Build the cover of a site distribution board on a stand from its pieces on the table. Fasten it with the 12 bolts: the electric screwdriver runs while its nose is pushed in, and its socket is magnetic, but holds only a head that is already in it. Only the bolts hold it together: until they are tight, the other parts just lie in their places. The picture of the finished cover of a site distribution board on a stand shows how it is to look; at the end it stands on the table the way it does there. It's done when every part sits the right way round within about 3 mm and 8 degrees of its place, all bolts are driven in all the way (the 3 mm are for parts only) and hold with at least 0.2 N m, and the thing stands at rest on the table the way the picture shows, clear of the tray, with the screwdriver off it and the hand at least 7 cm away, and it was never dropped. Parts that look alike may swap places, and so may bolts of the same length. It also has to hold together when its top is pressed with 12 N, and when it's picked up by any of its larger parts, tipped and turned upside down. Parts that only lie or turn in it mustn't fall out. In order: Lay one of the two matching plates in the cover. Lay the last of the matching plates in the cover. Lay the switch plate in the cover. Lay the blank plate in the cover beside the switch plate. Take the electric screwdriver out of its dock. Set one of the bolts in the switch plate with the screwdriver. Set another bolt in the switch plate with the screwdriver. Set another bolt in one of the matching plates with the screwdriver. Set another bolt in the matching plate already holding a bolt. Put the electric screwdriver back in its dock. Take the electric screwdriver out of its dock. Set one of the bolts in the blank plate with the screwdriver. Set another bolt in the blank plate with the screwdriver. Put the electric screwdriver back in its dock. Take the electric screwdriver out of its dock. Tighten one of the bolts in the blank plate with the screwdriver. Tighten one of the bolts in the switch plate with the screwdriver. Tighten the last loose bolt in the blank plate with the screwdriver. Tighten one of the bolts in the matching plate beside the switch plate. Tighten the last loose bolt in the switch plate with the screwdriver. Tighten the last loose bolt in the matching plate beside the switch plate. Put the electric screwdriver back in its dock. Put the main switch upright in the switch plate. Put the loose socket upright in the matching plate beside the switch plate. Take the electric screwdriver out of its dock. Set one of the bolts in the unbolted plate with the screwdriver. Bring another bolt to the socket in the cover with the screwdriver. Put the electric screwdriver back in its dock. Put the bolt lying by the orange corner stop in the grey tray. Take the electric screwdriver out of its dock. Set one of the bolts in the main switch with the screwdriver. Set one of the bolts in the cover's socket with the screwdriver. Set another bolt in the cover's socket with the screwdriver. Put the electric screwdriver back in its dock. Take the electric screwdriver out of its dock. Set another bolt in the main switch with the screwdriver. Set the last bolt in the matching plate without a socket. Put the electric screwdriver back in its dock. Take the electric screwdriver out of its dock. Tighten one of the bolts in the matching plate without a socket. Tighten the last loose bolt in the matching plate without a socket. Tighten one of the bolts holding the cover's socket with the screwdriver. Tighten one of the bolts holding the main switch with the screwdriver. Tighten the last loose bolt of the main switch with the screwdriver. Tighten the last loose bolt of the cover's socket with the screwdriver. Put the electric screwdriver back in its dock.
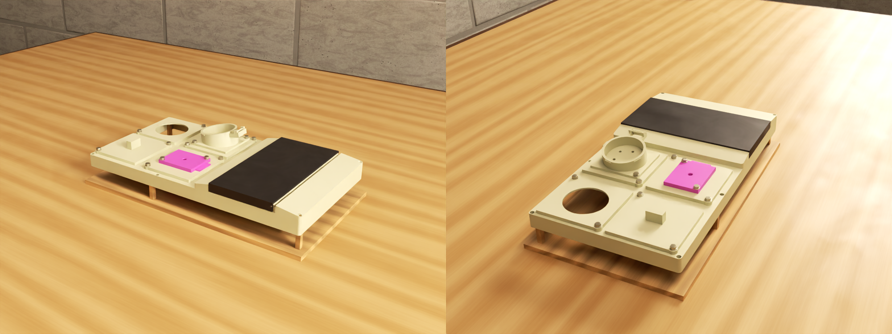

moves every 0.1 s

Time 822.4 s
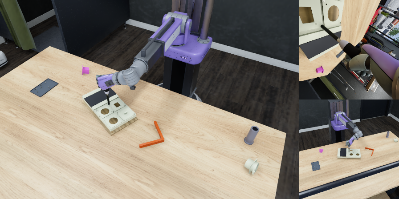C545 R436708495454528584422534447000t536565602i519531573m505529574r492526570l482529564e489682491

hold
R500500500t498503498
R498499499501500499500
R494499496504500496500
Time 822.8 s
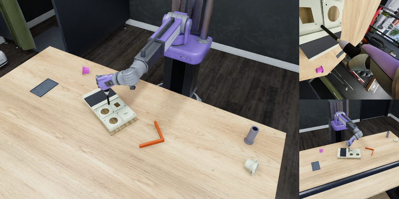C545 R435708494455528585423536447000t536565601i519531573m505529574r492526570l482529564e489682490

R489500493507500492500
R485500490510500489500
R484501488511500488500t498503499
R484503487511500488500
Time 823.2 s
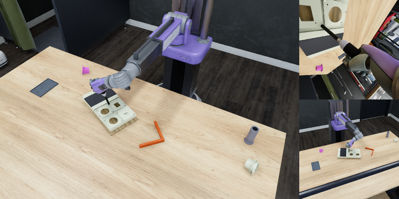C545 R429708489459522588430555454000t536565601i519531573m505529574r492526570l482529564e480680482

R486504488510500488500
R488504490508500490500
R492503493506500494500t498504498
R497501498503500497500
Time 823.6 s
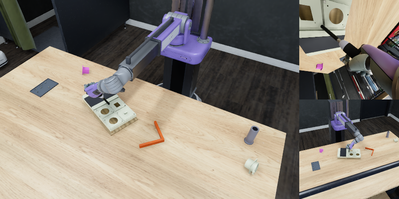C545 R425710485461518591438568460000t536565602i519531573m505529574r492526570l482529564e471680474

R499499501
R500497502l503501498
R500496501
hold
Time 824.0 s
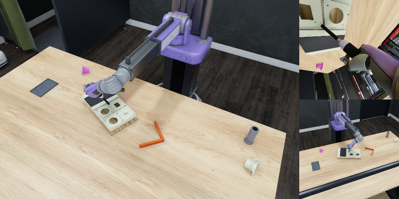C545 R425709485461517591438568461000t536565602i519531573m505529574r492526570l482529564e471680473

hold
hold
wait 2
R500497501
R499494501499500500500
